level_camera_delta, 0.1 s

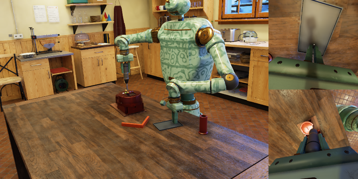R -82 372 1700, 0 100 0, 97 0 24, 36. L 203 600 1309, 0 100 0, -32 0 95, 7. Base. Camera 615, -2 29 96, 100 6 0

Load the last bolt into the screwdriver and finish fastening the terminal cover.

R500502500500500500490 L500500500500500500501 B500500500
